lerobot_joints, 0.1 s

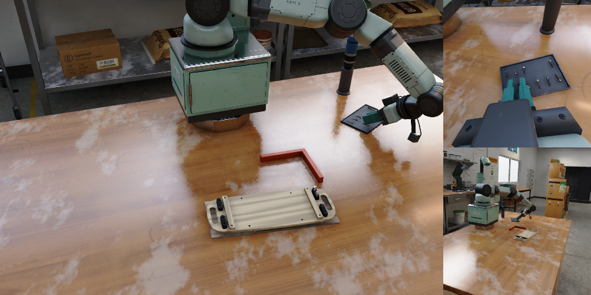R joints -70 90 -38 48 -120 -103 11, 196 423 792, -71 -30 -64, -39 92 0, 12. Camera 1178 -361 1541, -77 24 -59, 30 95 0
{"j1.pos": -70.0, "j2.pos": 90.5, "j3.pos": -37.6, "j4.pos": 47.6, "j5.pos": -120.4, "j6.pos": -102.9, "j7.pos": 10.9, "grip.pos": 13}

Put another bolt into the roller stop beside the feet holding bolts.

{"j1.pos": -69.8, "j2.pos": 91.5, "j3.pos": -37.4, "j4.pos": 46.5, "j5.pos": -120.2, "j6.pos": -102.6, "j7.pos": 11.2, "grip.pos": 13}
